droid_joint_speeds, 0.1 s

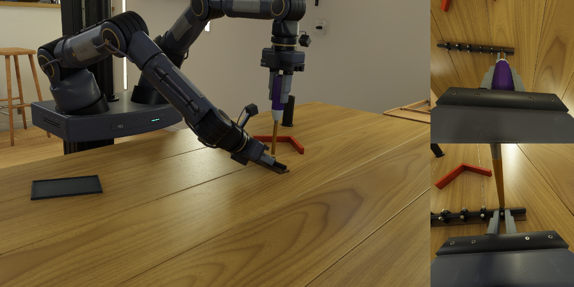R joints -6 75 -2 58 55 48 64, 645 75 25, 14 84 -53, 99 -16 0, 11. L joints -24 65 -34 33 11 89 -92, 651 92 196, -1 -1 -100, 99 -16 -1, 31. Torso joints 455. Base. Camera 1265 -798 397, -65 70 -30, 72 69 5

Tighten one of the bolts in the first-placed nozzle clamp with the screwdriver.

[0.00, 0.00, 0.00, 0.00, 0.00, 0.00, 0.00, 0.93, 0.00, 0.00, 0.00, 0.00, 0.00, 0.00, 0.00, 1.00, 0.000, 0.000, 0.000, 0.00]
